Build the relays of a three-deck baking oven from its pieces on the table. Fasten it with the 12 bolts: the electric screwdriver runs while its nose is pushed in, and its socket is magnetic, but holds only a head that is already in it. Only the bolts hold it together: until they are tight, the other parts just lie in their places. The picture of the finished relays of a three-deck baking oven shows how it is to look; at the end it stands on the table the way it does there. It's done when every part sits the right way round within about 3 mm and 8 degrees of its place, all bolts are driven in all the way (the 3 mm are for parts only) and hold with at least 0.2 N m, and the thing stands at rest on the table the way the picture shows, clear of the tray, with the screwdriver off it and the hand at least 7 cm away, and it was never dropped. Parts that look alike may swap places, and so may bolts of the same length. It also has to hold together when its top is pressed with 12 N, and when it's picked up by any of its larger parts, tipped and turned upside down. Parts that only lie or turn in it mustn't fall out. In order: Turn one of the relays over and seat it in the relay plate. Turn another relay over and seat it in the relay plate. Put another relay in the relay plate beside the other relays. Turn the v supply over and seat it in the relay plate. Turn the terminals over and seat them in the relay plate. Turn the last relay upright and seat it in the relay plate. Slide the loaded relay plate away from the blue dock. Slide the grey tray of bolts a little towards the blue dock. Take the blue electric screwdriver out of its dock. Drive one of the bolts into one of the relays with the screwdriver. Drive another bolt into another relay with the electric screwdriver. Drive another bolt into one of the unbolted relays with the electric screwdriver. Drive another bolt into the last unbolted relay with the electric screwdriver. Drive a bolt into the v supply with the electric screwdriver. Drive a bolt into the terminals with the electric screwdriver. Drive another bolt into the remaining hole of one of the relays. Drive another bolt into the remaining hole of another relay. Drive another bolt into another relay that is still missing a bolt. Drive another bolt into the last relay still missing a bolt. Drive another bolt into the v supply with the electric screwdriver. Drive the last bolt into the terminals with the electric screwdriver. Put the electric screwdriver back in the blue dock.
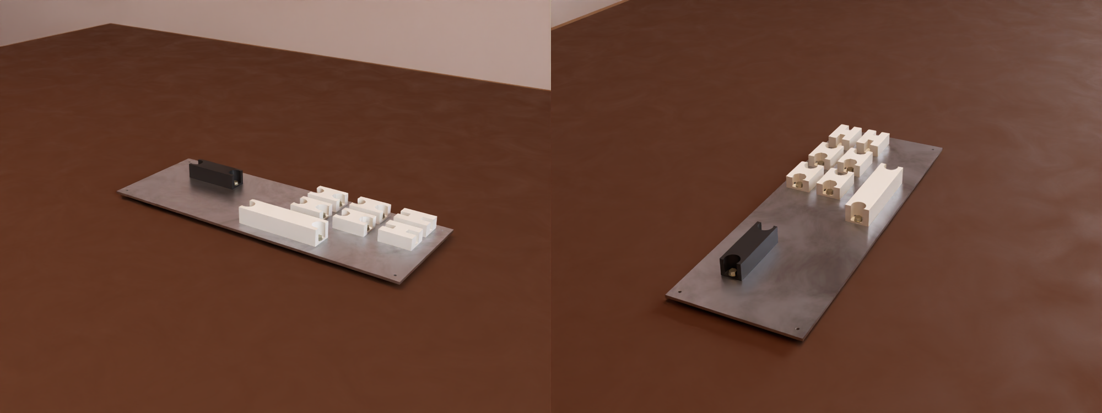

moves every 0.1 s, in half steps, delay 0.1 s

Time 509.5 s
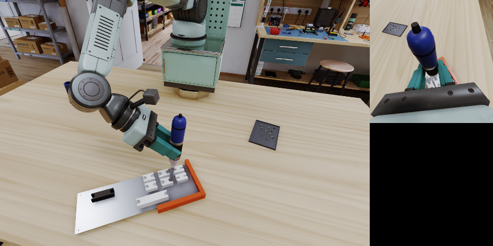C538 R500588335573569499503496400033e467501400

R535508515488500532500
R533510514487500530500
R530508513491500527500
R526504512493500520500
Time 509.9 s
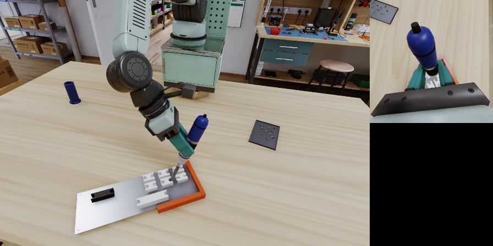C538 R507590338553584491505486401033e478485402

R523490510495500512500
R523474510498500507500
R540470512503498505500
R569478517512496505500
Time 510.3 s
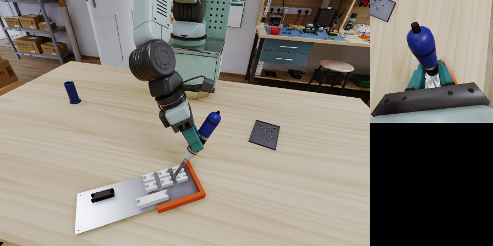C538 R513587341545588488506484401033e485478404

R593490521516496506500
R599498523519498507500
R598502526519498509500
R600504533518496512500
